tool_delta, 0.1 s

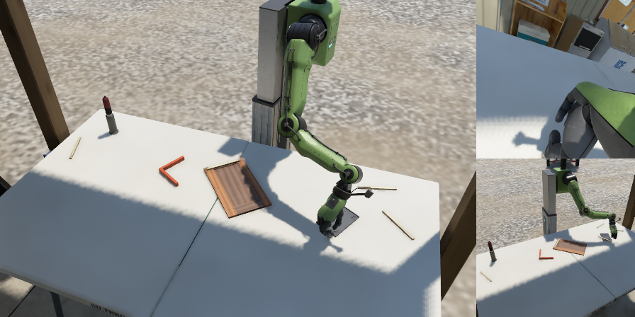R 322 1130 917, 8 99 -10, -80 0 -60, 7, tips 17 31 106, 18 62 108, 6 44 74, -10 40 66. Base. Camera 1197, -1 65 76, 100 1 0

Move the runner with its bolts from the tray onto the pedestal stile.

R487488499500498519501t500500500m500500500r500500500 B500500500
